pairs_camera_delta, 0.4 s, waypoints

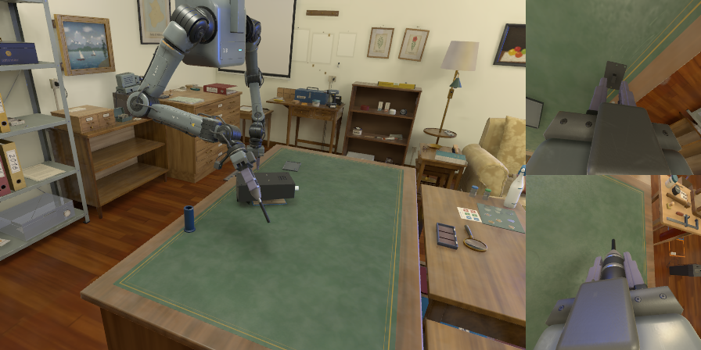R -30 40 1099, 43 88 -19, -18 -13 -98, 37. L -48 -45 1821, -6 92 39, -99 -2 -10, 24. Base. Camera 750, 5 -92 -40

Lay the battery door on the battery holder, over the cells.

R: position x=+0 y=-1 z=-1 rotation rx=-0.1 ry=+0.0 rz=-0.1 grip=-10 | L: position x=-6 y=+42 z=+27 rotation rx=-0.1 ry=+2.8 rz=+1.0 | base forward=+0 left=+0 turn_left=+0.0
